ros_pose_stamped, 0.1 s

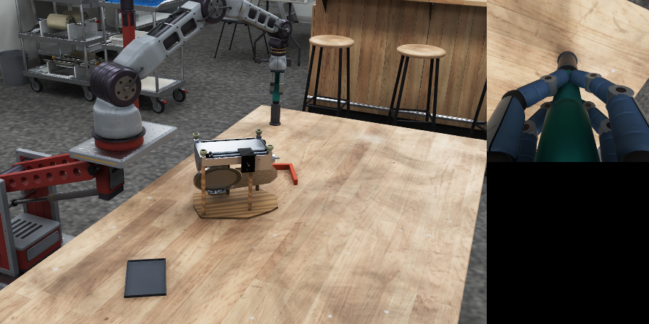R 597 664 144, 0 0 -100, -34 94 0, 0, tips 20 -6 144, 18 9 146, -18 6 146, -18 -7 145. Base. Camera 1390 -1491 825, -36 84 -40, 91 41 2
pose: {position: {x: 0.5966, y: 0.6641, z: 0.1435}, orientation: {x: -0.172, y: 0.985, z: 0.001, w: 0.000}}
gripper: {position: 0.0000}
thumb: {thumb_x: 0.0202, thumb_y: -0.0058, thumb_z: 0.1443}
index: {index_x: 0.0184, index_y: 0.0092, index_z: 0.1459}
middle: {middle_x: -0.0184, middle_y: 0.0061, middle_z: 0.1458}
ring: {ring_x: -0.0184, ring_y: -0.0066, ring_z: 0.1454}
base: {forward: 0.0000, left: 0.0000, turn_left: 0.000}

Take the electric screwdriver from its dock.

pose: {position: {x: 0.5966, y: 0.6639, z: 0.1447}, orientation: {x: -0.171, y: 0.985, z: 0.000, w: 0.000}}
thumb: {thumb_x: 0.0186, thumb_y: 0.0140, thumb_z: 0.1332}
index: {index_x: 0.0184, index_y: -0.0240, index_z: 0.1245}
middle: {middle_x: -0.0184, middle_y: -0.0263, middle_z: 0.1236}
ring: {ring_x: -0.0184, ring_y: 0.0256, ring_z: 0.1242}
base: {forward: 0.0000, left: 0.0002, turn_left: 0.000}
